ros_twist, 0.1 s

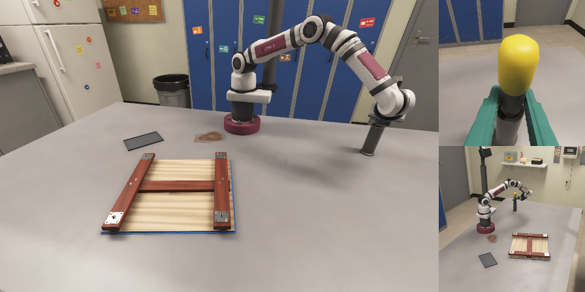R 92 499 138, -82 30 -49, 34 94 1, 29. Camera 867 158 434, -81 -26 -52, -29 96 -2

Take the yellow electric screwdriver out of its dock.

twist: {linear: {x: 0.005, y: 0.001, z: 0.114}, angular: {x: 0.00, y: 0.00, z: 0.00}}
gripper: {position: 0.000}
